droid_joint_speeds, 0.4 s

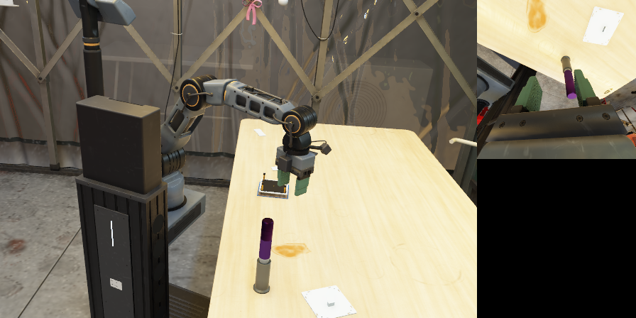R joints 103 25 72 0 84 -76, -51 -492 1047, 0 0 -100, -45 -89 0, 56. Torso joints 405. Base. Camera -1117 -787 1613, 84 36 -41, 42 -91 5

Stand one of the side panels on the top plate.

[-0.11, -0.02, 0.03, 0.00, -0.01, 0.01, 0.40, 0.000, 0.000, 0.000, 0.555]
